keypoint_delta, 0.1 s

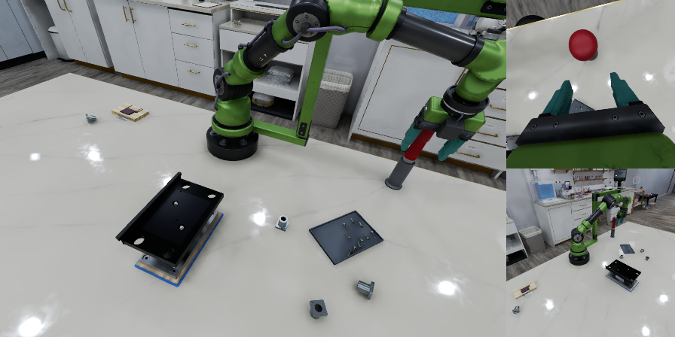R 421 327 463, 9 97 22, 92 1 -39, 70. Camera 500, 4 67 74, 100 -6 0

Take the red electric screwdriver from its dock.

R514504531500500501500500501
